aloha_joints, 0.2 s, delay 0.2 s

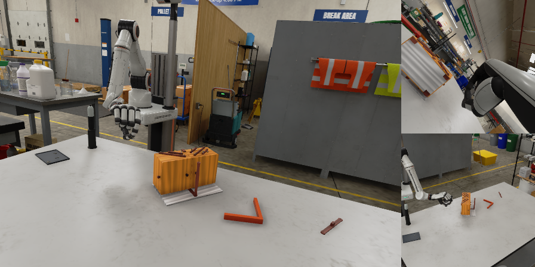R joints -31 33 122 -20 -73 21, 536 480 182, 43 58 -69, 9 73 68, 0, tips 25 55 155, 26 76 157, 9 62 100, -14 58 90, -30 57 81. Torso joints 532. Base. Camera 1133 1188 503, -81 -51 -30, -55 83 10
[-0.542, 0.582, 2.129, -0.345, -1.277, 0.366, 0.00, 0.025, 0.055, 0.155, 0.026, 0.076, 0.157, 0.009, 0.062, 0.100, -0.014, 0.058, 0.090, -0.030, 0.057, 0.081, 0.532, 0.000, 0.000, 0.000]

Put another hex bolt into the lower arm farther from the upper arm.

[-0.521, 0.631, 1.973, -0.661, -1.319, 0.436, 0.00, 0.025, 0.057, 0.154, 0.026, 0.076, 0.156, 0.009, 0.062, 0.100, -0.014, 0.058, 0.090, -0.030, 0.056, 0.081, 0.532, 0.000, 0.000, 0.000]
